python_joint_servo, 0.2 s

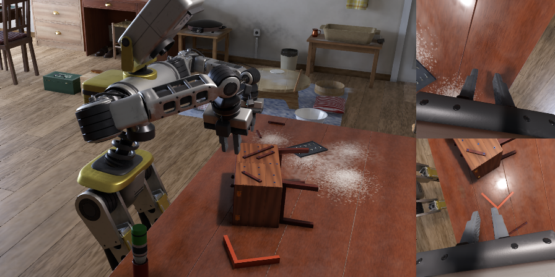R joints 124 56 -104 103 -54 86 -42, 410 -196 351, 0 34 -94, 100 -1 0, 23. L joints 112 110 -117 123 -100 88 -68, 256 454 127, 0 0 -100, -99 -14 0, 30. Torso joints 394. Base. Camera 767 -1263 885, -33 85 -41, 93 38 2
right.servo_j([2.172, 0.984, -1.808, 1.799, -0.951, 1.501, -0.741])
right.gripper.move(0.023)
left.servo_j([1.947, 1.928, -2.041, 2.147, -1.745, 1.539, -1.181])
left.gripper.move(0.030)
torso.move(0.394)
base.move(0.000, 0.000, 0.000)

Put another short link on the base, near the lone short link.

right.servo_j([2.174, 0.983, -1.807, 1.796, -0.949, 1.505, -0.741])
left.servo_j([1.924, 2.020, -2.037, 2.050, -1.779, 1.514, -1.256])
torso.move(0.392)
